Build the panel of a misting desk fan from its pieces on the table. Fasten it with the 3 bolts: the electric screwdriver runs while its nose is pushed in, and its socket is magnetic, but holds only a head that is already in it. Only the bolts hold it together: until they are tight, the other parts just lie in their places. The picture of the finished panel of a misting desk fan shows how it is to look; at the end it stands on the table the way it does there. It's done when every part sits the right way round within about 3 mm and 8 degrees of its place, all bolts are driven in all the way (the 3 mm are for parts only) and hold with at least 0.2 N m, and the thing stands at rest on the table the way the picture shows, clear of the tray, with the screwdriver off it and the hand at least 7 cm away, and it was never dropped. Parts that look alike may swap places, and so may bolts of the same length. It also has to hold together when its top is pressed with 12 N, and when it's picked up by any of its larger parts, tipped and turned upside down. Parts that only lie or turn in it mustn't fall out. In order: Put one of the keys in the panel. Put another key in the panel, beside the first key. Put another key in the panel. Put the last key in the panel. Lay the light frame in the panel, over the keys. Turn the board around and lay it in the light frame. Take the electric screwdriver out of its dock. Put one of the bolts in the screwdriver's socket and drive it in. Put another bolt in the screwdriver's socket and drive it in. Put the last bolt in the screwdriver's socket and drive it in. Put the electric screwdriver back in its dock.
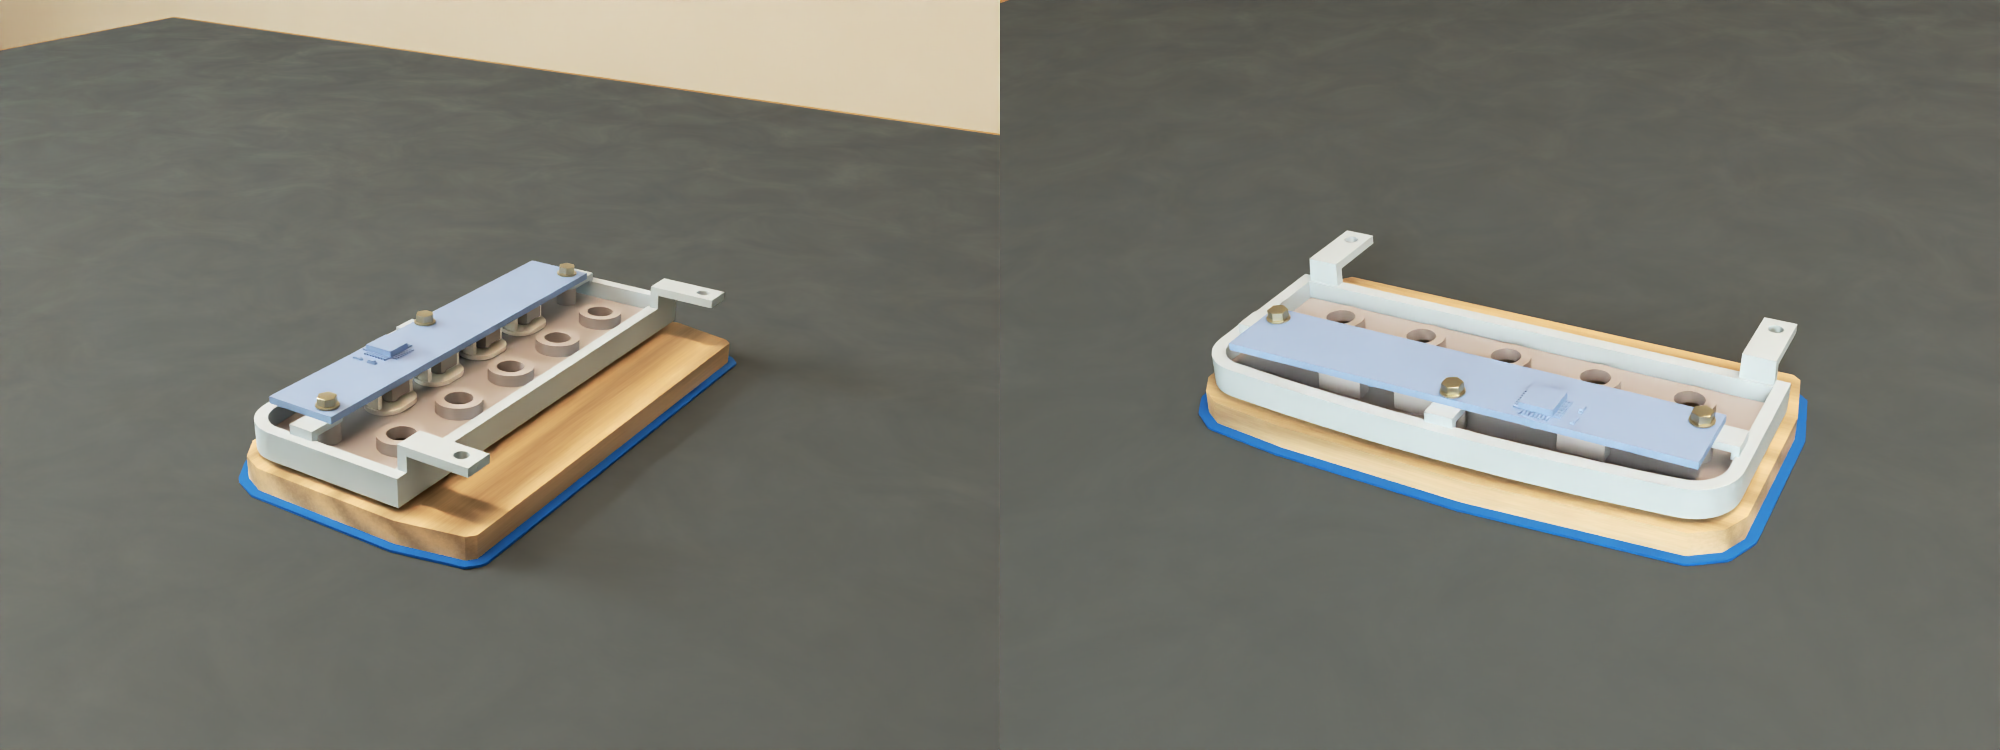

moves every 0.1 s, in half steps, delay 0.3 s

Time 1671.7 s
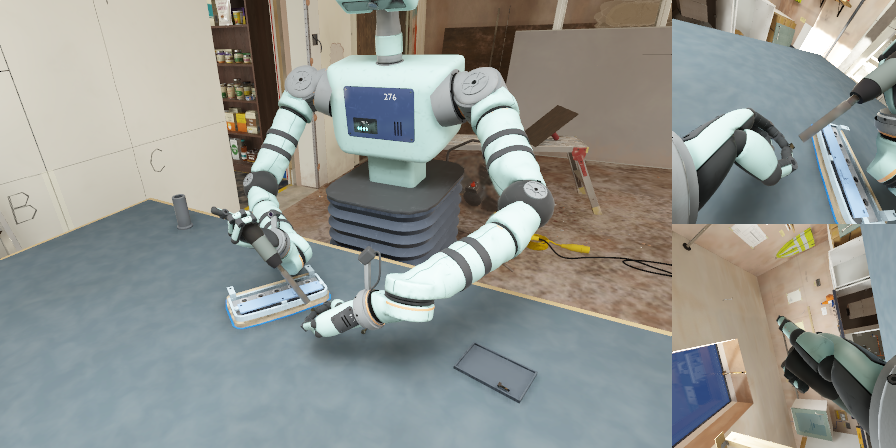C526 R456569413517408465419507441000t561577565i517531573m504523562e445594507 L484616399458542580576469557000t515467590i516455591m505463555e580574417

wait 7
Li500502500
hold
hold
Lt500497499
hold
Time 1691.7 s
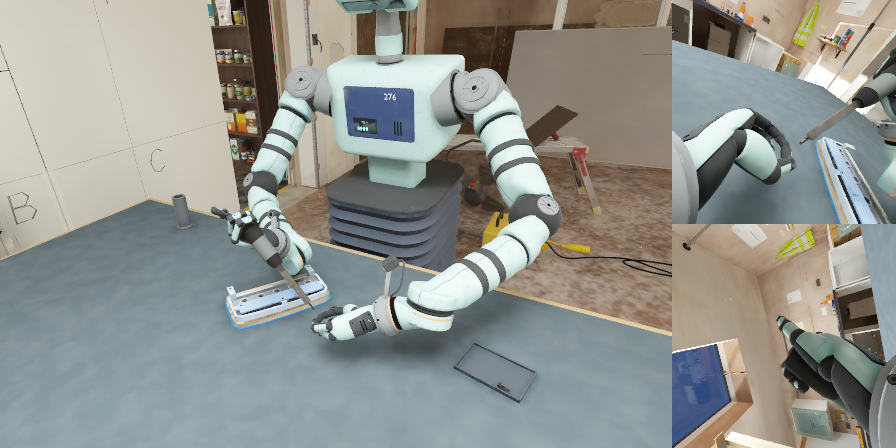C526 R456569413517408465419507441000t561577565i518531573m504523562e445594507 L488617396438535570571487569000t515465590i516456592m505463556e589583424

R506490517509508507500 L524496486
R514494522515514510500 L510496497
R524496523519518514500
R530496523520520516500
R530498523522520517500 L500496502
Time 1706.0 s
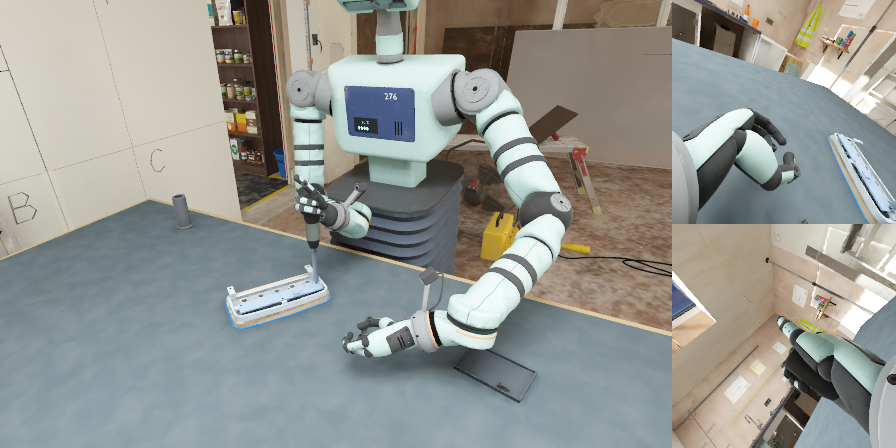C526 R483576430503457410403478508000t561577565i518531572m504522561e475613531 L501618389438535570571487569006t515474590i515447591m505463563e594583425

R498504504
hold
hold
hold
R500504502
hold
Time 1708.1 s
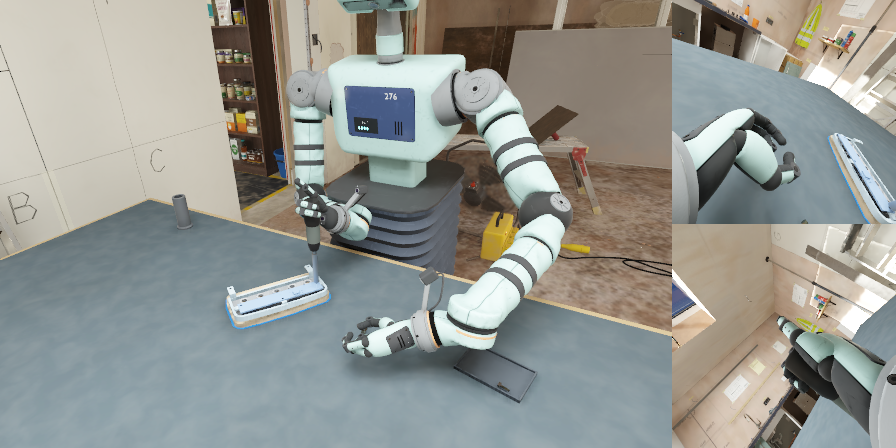C526 R483577430503458409403477508000t561577565i518531573m504522561e475613531 L501618389438535570571487569006t515474590i515447591m505463563e594583425

hold
R500504504
hold
R498504504
R498504504
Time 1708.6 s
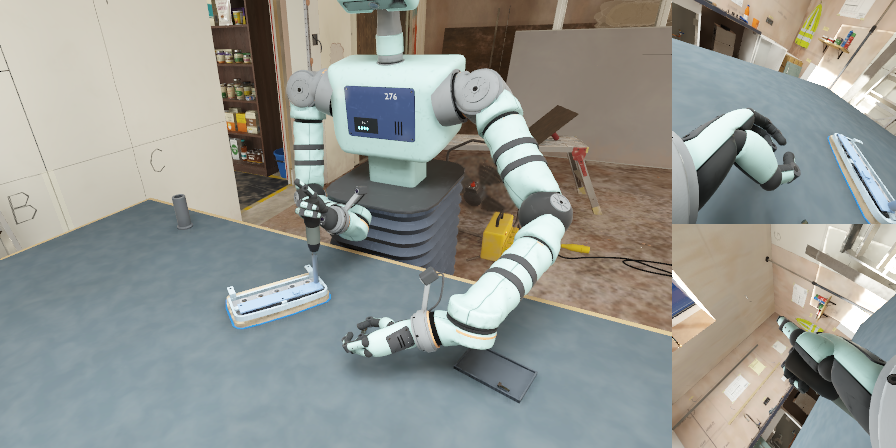C526 R483578430503458409403477508000t561577565i518531573m504522561e475613531 L501618389438535570571487569006t515474590i515447591m505463563e594583425

hold
R500504504
hold
R498504504
Ri500499490m500502490
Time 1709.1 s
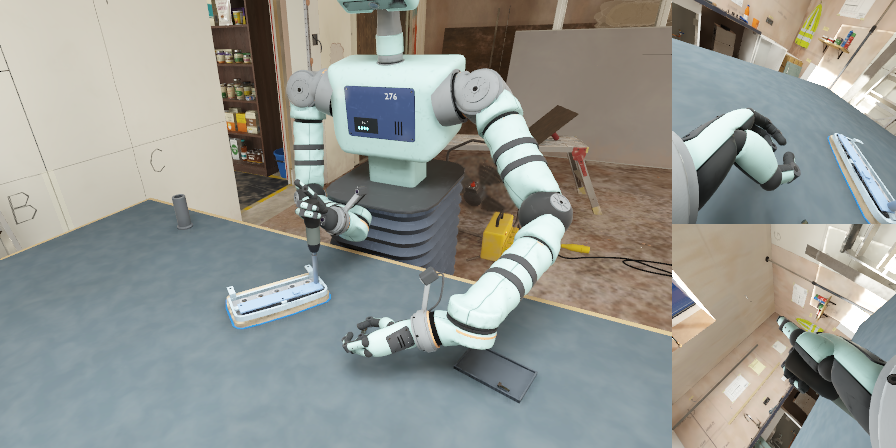C526 R483578430503458409403477508000t561577565i518531572m504522561e475613532 L501618389438535570571487569006t515474590i515447591m505463563e594583425

hold
hold
hold
hold
hold
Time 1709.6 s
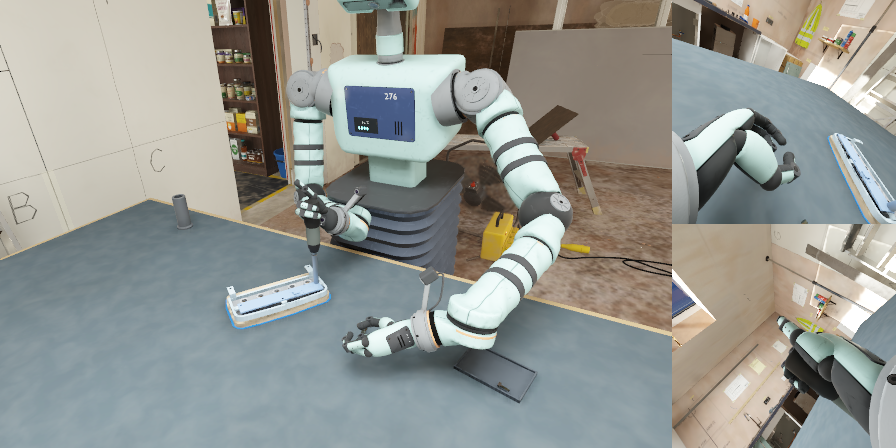C526 R483578430503458409403477507000t561578565i518531572m504522561e474613532 L501618389438535570571487569006t515474590i515447591m505463563e594583425

hold
Re597504535
hold
hold
hold
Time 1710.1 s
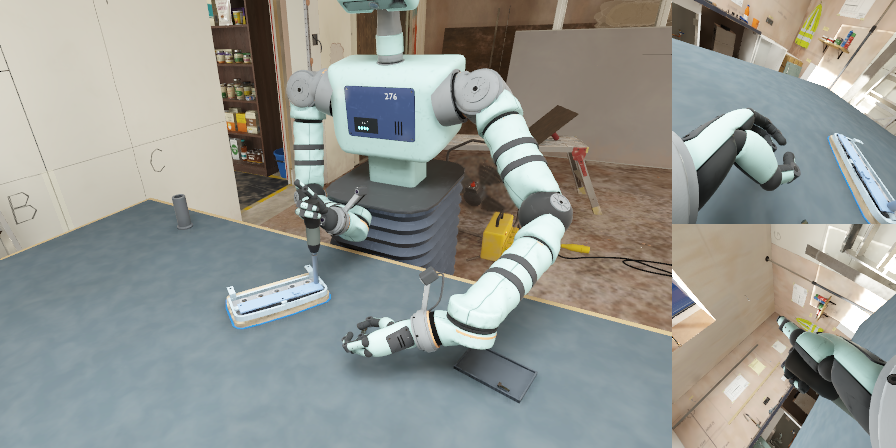C526 R483578430503458409403477508000t561578565i518531572m504522561e475613532 L501618389438535570571487569006t515474590i515447591m505463563e594583425

hold
hold
R500504504
hold
hold
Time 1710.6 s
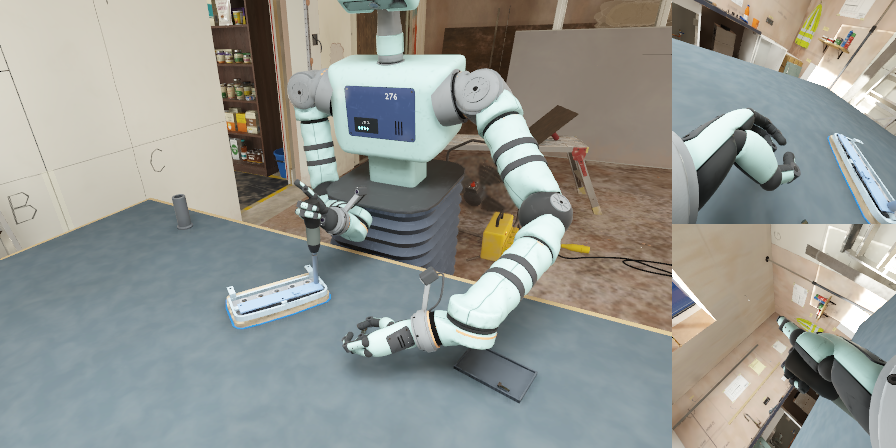C526 R482578430503458409403477508000t561577565i518531572m504522561e487613536 L501618389438535570571487569006t515474590i515447591m505463563e594583425

hold
hold
hold
hold
hold
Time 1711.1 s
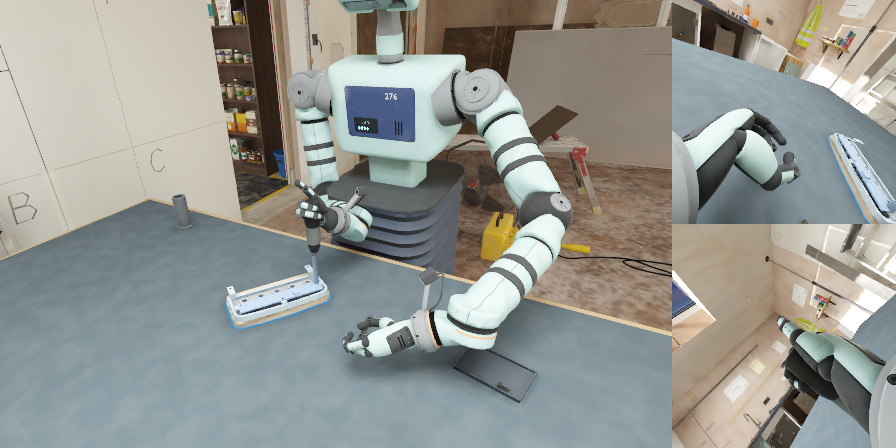C526 R483578430503458409403477508000t561577565i518531572m504522561e487613536 L501618389438535570571487569006t515474590i515447591m505463563e594583425

hold
hold
hold
hold
hold
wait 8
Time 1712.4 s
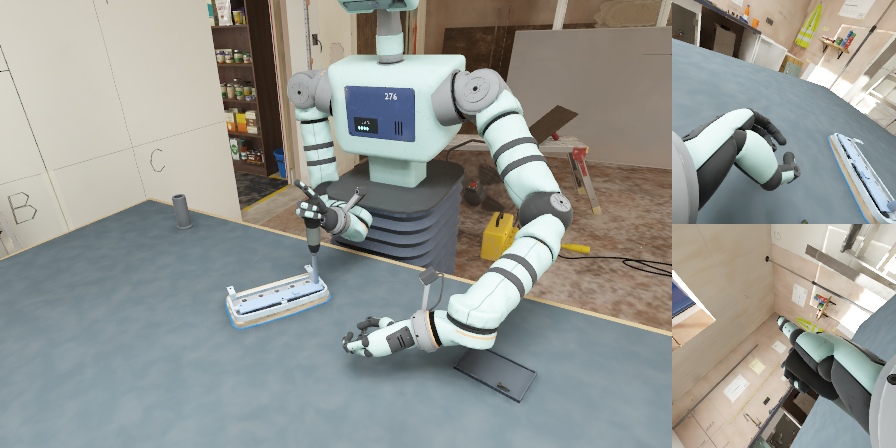C526 R483578430503458409403477508000t561577565i518531572m504522561e487613536 L501618389438535570571487569006t515474590i515447591m505463563e594583425

hold
hold
hold
hold
hold
hold
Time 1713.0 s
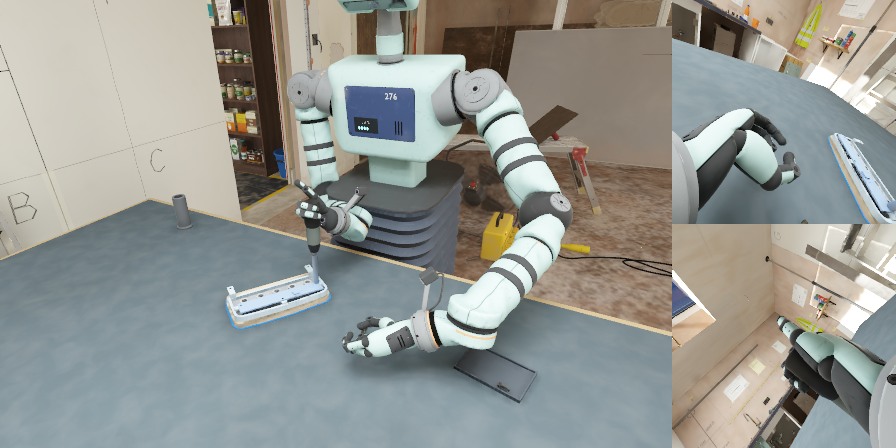C526 R483578430503458409403477508000t561577565i518531572m504522561e487613536 L501618389438535570571487569006t515474590i515447591m505463563e594583425

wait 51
Lt500501500i500499500
L508496501496500498500
R500500504e487500494 L518494498491500493500t500502500i500498500
R500496504 L533492494485500488500t500503500i500497500
R500494504e483500492 L545488491482500482500
R500486504 L556484488478500479500t499506500i499495500
R496478504496500498500e483500488 L560482486474502477500t499503500i499497500
R492470501494496495500e468498482 L562486489473502475500t499506501i499495500e547446493
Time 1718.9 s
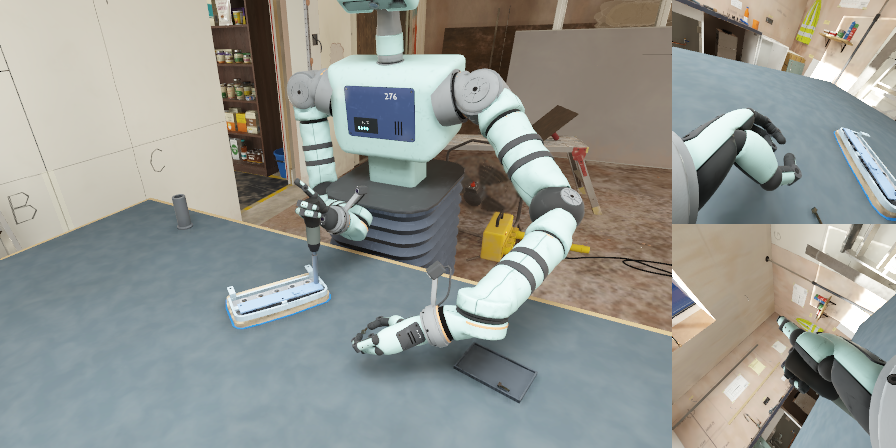C526 R483578430503458409403478508000t561578565i518531572m504522561e486613536 L507618387441545567570488570010t514476590i515445591m505463563e598580424

R486470496495490493500e456496481 L560488488472502477500t500503500i500497500
R479472492489484489500 L560488488472502477500t500504500i500497500
R473478487485478486500 L558490488475500475500t500502500
R470484483484476484500 L558492488475500475500
R468486482484476482500 L558494488472502477500
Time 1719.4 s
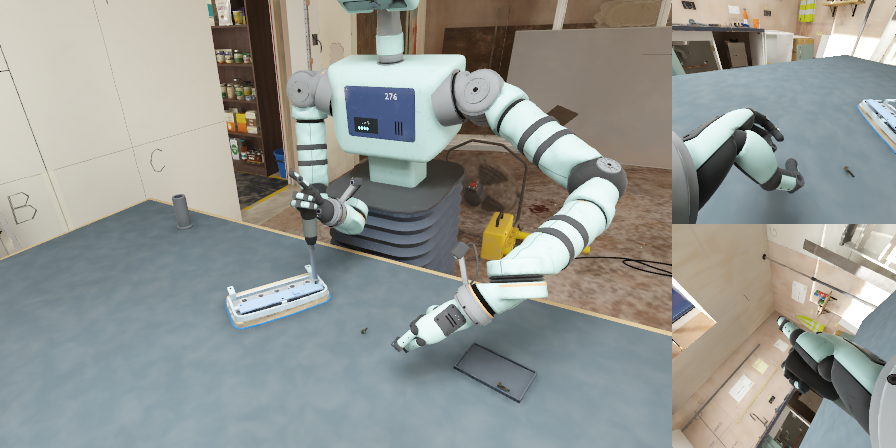C526 R480572429506454412402482503000t561577565i518531572m504522561e478613532 L524615382454572552568492573019t514482591i514439592m505463563e613567423

R468488484482476482500 L559502490472502477500
R469492485482476484500 L561508491472502477500
R470496483482476484500 L559516490475500475500
R470498483480476484500 L559524492475500475500
R470498481480476484500 L557526492472502477500
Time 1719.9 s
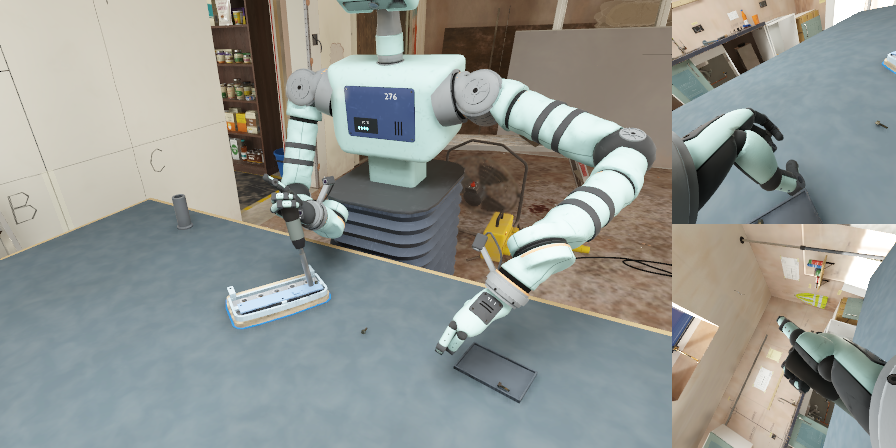C526 R472568424516437424402496482000t561577565i518531572m504522561e464610527 L541616377473591530567496574021t514484591i514438592m505463563e623555425

R472496481480478482500 L555528492474500477500
R470492481480480482500 L547532495480500482500
R470490481478478483500 L535532496483500486500
R472490483478478483500 L520526498489500491500
R473492485480482484500 L508516499
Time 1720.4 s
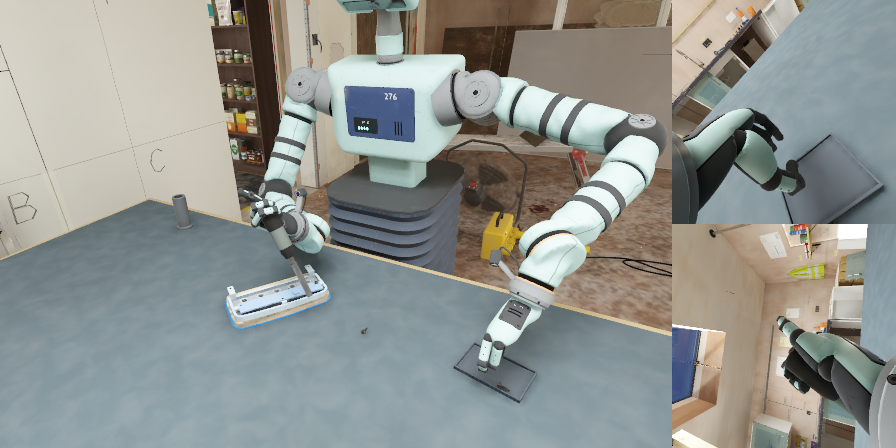C526 R464568419520421443408506460000t561577565i518531572m504522561e452604519 L558624373494600506567499574021t514484591i514438592m505463563e629550429

R477498487483486486500 L502508502
R485504492487488491500
R492506499493494493500
R496506502496498496500
R498504502
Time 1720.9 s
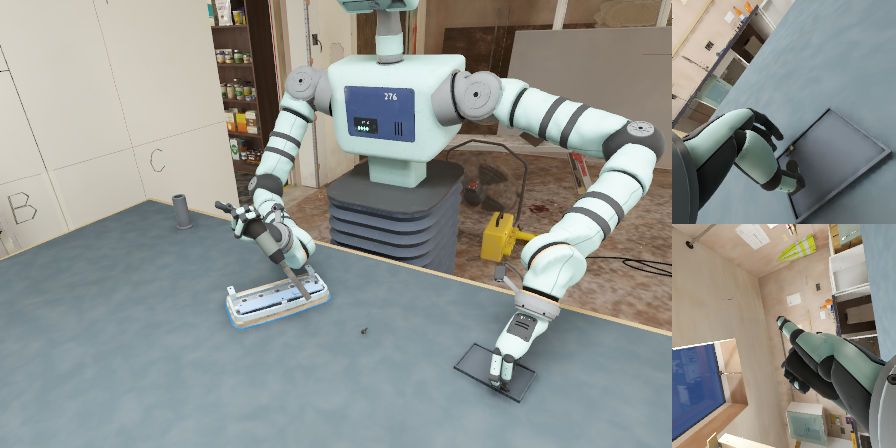C526 R457568414517409463418508443000t561577565i518531572m504522561e447597510 L562630372499600500567501574021t514484591i514438592m505463563e630553430

hold
hold
hold
hold
hold
L500496502
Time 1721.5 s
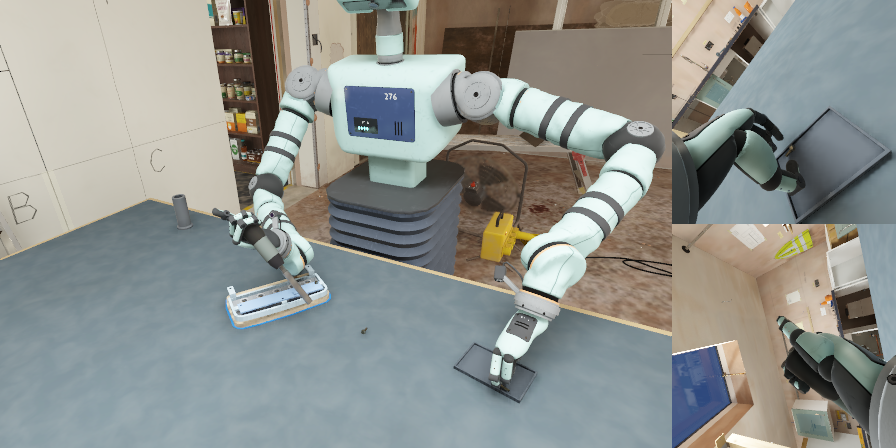C526 R456570414515407466419508441000t561577565i518531572m504522561e448596509 L562630372499600500567501574021t514484591i514438592m505463563e630553430

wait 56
L500498504
L500502502
L500506502
L500512502498500498500
L502512504
L505506509
L507500511
L509498513
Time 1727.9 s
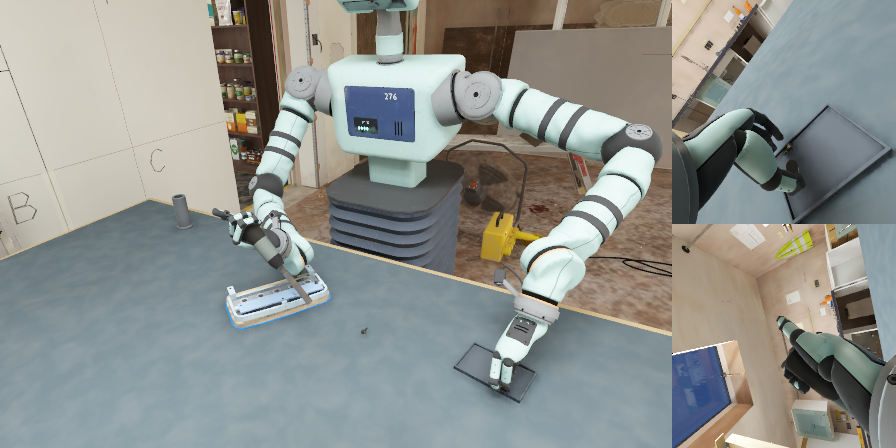C526 R456570414515407466419508441000t561577565i518531572m504522561e448597509 L562632372499600500567501574021t514484591i514438592m505463563e629555430

L508498515
L508498515
L511496513
L509496513
L507492513
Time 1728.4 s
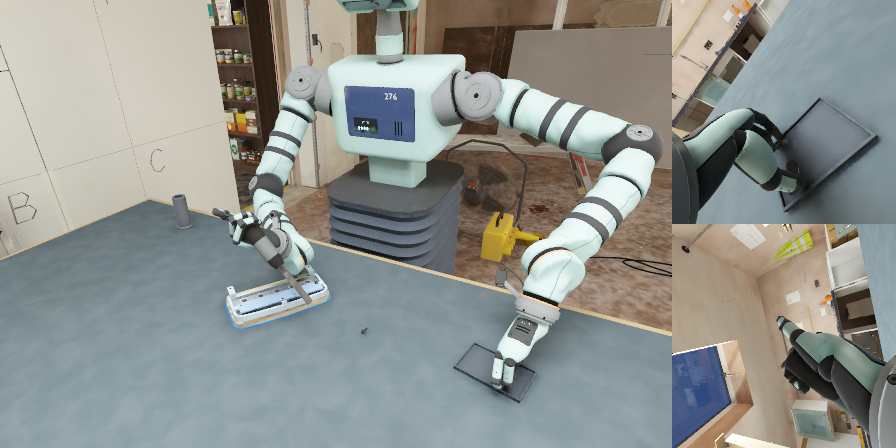C526 R456570414515407466419508441000t561577565i518531572m504522561e448597509 L564634374500600499567501574021t514484591i514438592m505463563e631555432

L507486511
L505482509
L501482506
L500486504
L500490504
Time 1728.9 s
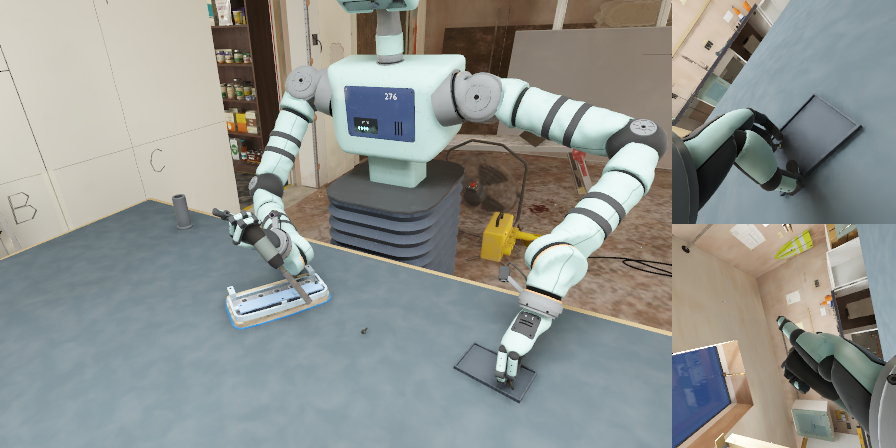C526 R456570414515407466419508441000t561577565i518531572m504522561e448597509 L567633377500600499567501574021t514484591i514438592m505463563e633552433

hold
hold
L500496502
hold
hold
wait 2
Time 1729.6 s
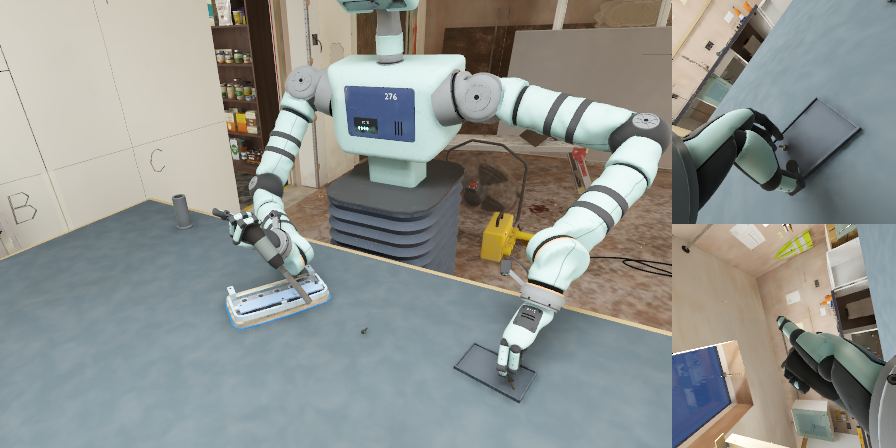C526 R456570414515407466419508441000t561577565i518531572m504522561e448597509 L567630377500600500567501574021t514484591i514438592m505463563e634550433

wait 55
L500486502500504500500t500499500i500501500
L500472500500508500500t500498500i500502500
L498454498500514500500i500502499
L498436496500520500500t501492498i501507497m500500498
L499422494500526500500t501486496i502513495m500500497
L499416492500530502500t502483494i503515494
L499428492500532502500t502484494i503513494m500500497
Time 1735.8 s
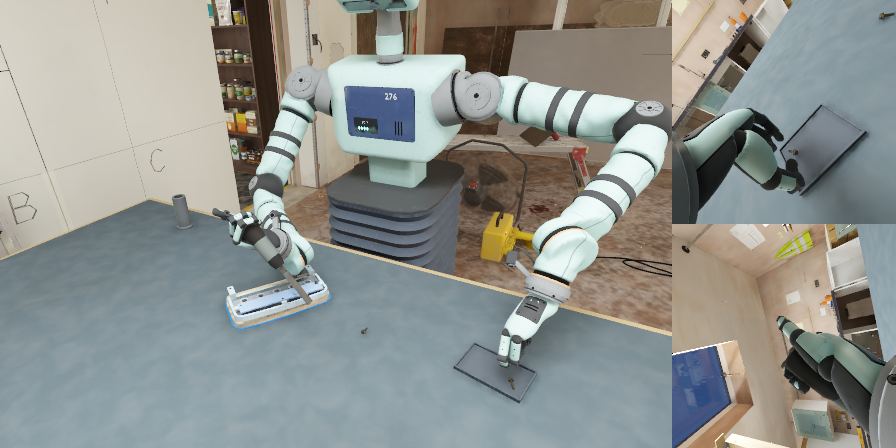C526 R456570414515407466419508441000t561577565i518531572m504522561e448597509 L567623376500600500573500568018t514482591i514440591m505463563e634545433

L499444490502534500500t502488496i502510497m500500497
L499464490502534500500
L499484492500532502500t501491496i500509497m500500497
L499502492500532502500t501490495i499510496
R500494504 L499514492500534502500t499507504i497494505m500500505
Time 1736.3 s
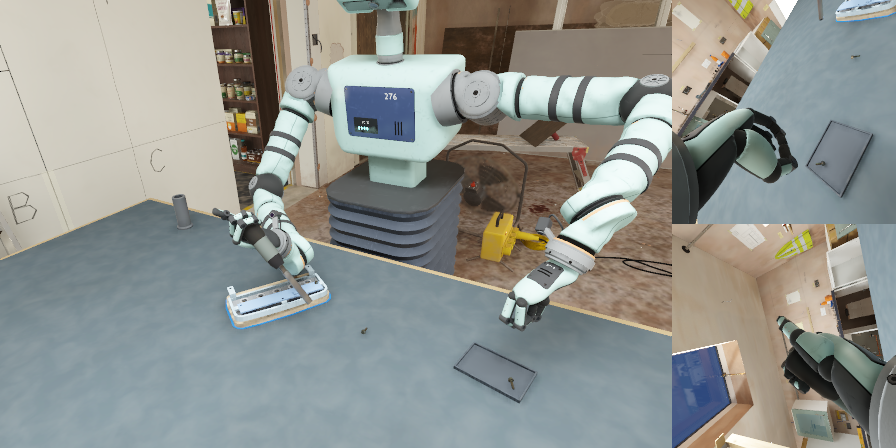C526 R456570414515407466419508441000t561577565i518531572m504522561e448597509 L566605373499600500590500544000t516464586i519455586m505463558e634535433

L497534492500534500500m500500505
L497552492500532500500i499494503m500500505
L499564492500530500500t500504501i499497501m500500503
L499572492498528500500
L499566494498524500500
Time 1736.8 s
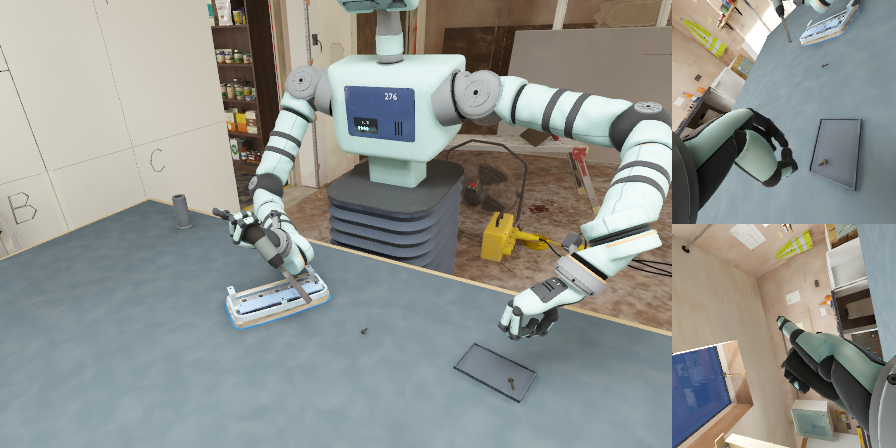C526 R456570414515407466419508441000t561577565i518531572m504522561e448597509 L566611370498600501599502513000t515469590i516451592m505463560e630545429

L498554496498518498500
L500536500500510498500e473524489
L502518504
L502506504498500500500
hold
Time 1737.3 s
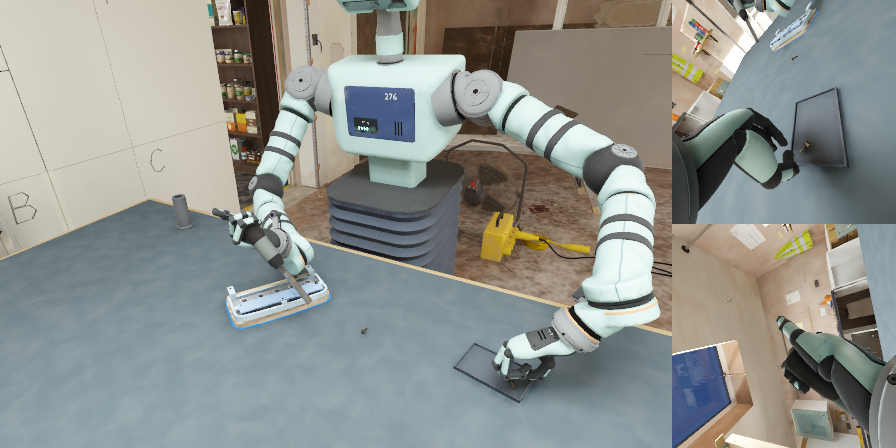C526 R456570414515407466419508441000t561577565i518531572m504522561e448597509 L566629368498600502599503490002t515471590i515449592m505464563e620562425

hold
hold
hold
hold
hold
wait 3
